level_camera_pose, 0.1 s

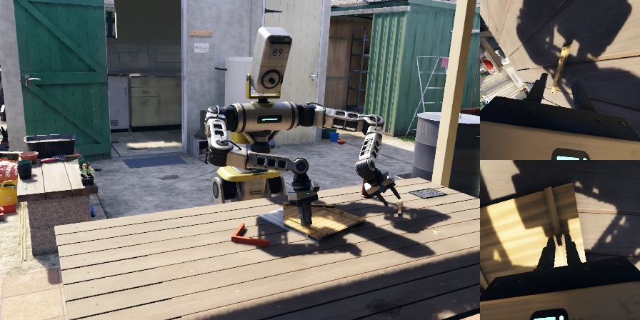R 260 629 1530, 16 97 -20, -76 0 -65, 20. L 648 614 1761, 66 72 21, -75 61 26, 47. Base. Camera 666, 1 25 97, 100 -3 0
R565657632516597480424500435020 L662653690566572521425561526047 B500500500

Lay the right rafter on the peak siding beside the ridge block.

R565655633516597480424500435020 L664653693560577524420553528036
